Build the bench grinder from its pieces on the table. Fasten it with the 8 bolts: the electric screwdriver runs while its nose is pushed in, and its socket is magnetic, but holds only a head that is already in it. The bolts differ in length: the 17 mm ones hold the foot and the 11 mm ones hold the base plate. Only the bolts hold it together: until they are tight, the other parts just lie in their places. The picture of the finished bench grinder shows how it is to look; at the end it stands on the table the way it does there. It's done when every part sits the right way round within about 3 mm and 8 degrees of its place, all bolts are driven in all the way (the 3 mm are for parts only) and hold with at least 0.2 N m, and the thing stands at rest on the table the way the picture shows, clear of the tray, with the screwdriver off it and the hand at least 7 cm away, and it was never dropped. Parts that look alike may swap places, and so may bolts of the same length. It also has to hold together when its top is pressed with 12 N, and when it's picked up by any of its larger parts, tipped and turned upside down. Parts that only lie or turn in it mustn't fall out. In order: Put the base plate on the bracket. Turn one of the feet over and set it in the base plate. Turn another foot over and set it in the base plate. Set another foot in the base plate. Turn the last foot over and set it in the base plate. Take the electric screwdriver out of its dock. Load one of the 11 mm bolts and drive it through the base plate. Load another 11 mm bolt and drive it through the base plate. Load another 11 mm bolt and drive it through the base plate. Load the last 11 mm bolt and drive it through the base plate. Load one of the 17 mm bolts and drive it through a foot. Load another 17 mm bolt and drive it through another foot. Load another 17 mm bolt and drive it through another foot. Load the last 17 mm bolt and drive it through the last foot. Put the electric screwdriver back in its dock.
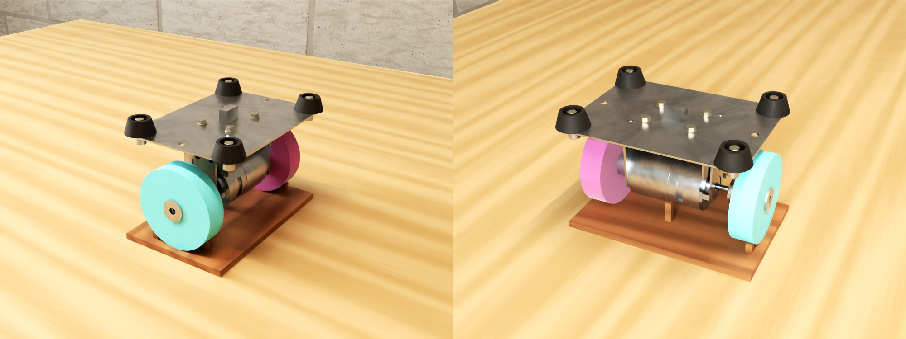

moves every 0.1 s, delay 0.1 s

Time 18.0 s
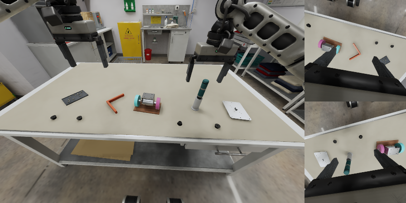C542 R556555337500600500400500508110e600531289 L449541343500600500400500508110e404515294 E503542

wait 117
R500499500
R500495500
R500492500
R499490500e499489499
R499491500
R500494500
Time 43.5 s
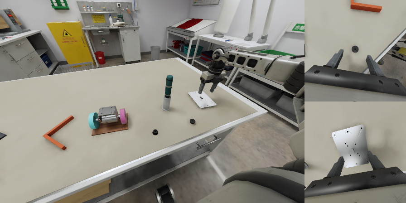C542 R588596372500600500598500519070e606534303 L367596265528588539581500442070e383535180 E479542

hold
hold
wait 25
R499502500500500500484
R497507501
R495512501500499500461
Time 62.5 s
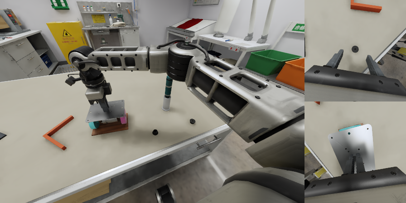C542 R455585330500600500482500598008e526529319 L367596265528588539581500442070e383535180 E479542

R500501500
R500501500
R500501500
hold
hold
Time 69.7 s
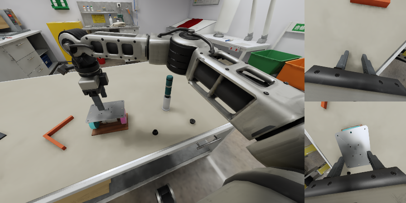C542 R455574330500600500482500598070e526524318 L370607270527588538582500443040e380535185 E479542

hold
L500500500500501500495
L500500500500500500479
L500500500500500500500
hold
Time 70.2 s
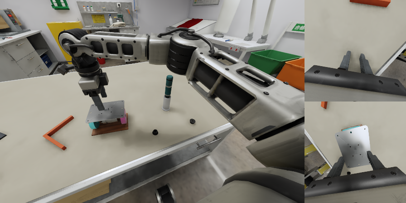C542 R455574330500600500482500598070e526524318 L371608270527588538582500442022e380535185 E479542

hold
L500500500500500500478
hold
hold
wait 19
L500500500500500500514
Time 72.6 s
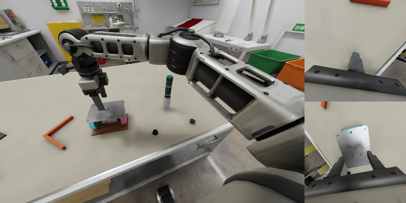C542 R455574330500600500482500598070e526524318 L371608270527588538582500442000e380535185 E479542

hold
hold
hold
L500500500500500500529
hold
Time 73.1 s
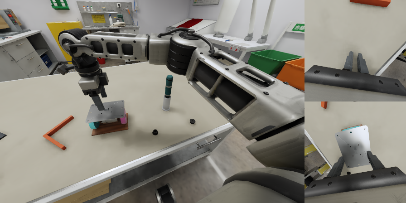C542 R455574330500600500482500598070e526524318 L371608270527588538582500442028e380535185 E479542

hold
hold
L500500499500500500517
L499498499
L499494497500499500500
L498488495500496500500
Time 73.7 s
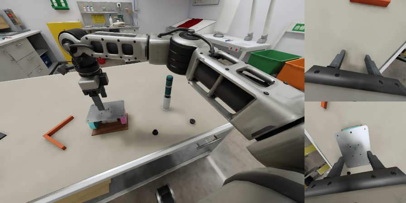C542 R455574330500600500482500598070e526524318 L370608270527588538582500442060e380535185 E479542

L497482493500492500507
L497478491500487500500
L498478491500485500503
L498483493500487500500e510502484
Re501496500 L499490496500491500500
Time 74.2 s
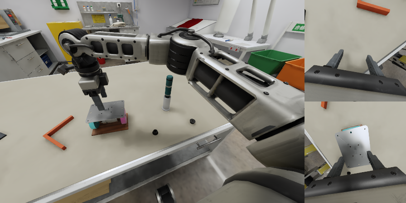C542 R455574330500600500482500598070e526524318 L369598266520588542590500457070e384534177 E479542

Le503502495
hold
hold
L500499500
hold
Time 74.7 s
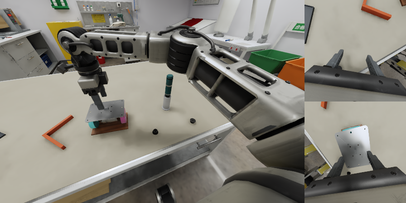C542 R455573330500600500482500598070e526522318 L369595265516588544594500465070e386534174 E479542

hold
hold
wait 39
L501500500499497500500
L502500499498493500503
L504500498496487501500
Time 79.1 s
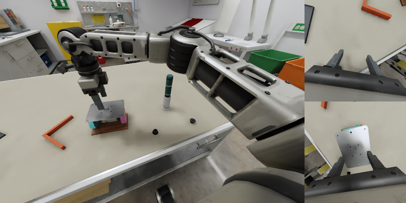C542 R455573330500600500482500598070e526523318 L369595265516589543594500466070e386534174 E479542

L506500496493479501492
L509500495491472501500
L511500494489468500500
L513501493488466498500
L513501493488465497496
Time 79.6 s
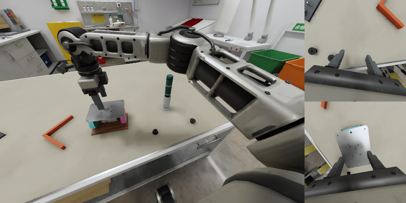C542 R455573330500600500482500598070e526523318 L373595262498594534600500506065e386532174 E479542

L514501493489464495500
L515501492490464494497
L516501492490465493500
L516501493491465492500
L516502494492465490500
